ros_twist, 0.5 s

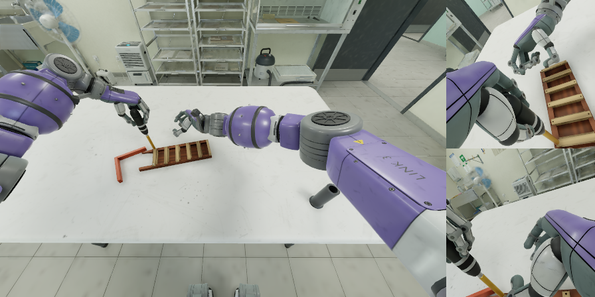R 612 198 908, -10 87 -49, 99 12 0, 29, tips 16 17 107, 16 77 108, 6 44 74, -10 40 66. L 602 312 947, -1 -5 -100, -49 87 -4, 22, tips 15 -25 124, 23 -62 125, 6 -61 126, -10 -43 56. Base. Head 0 50. Camera 164 0 1308, 64 0 -77, 0 -100 0

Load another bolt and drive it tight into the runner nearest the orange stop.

right_twist: {linear: {x: 0.000, y: 0.000, z: 0.000}, angular: {x: 0.00, y: 0.00, z: 0.00}}
right_gripper: {position: 0.029}
right_thumb: {thumb_x: 0.000, thumb_y: 0.000, thumb_z: 0.000}
right_index: {index_x: 0.000, index_y: 0.000, index_z: 0.000}
right_middle: {middle_x: 0.000, middle_y: 0.000, middle_z: 0.000}
right_ring: {ring_x: 0.000, ring_y: 0.000, ring_z: 0.000}
left_twist: {linear: {x: -0.002, y: 0.004, z: -0.004}, angular: {x: 0.00, y: 0.00, z: 0.00}}
left_gripper: {position: 0.007}
left_thumb: {thumb_x: -0.002, thumb_y: 0.000, thumb_z: 0.002}
left_index: {index_x: 0.000, index_y: 0.000, index_z: 0.000}
left_middle: {middle_x: 0.000, middle_y: 0.000, middle_z: 0.000}
left_ring: {ring_x: 0.000, ring_y: 0.000, ring_z: 0.000}
cmd_vel: {linear: {x: 0.000, y: 0.000}, angular: {z: 0.000}}
head: {pan: 0.00, tilt: 0.00}
